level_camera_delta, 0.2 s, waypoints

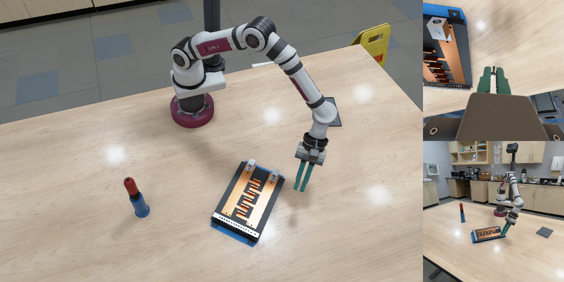R 254 894 468, -18 87 -46, 91 -3 -41, 8. Camera 972, -2 81 59, 100 2 0

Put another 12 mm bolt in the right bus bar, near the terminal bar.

R459504465488511509492
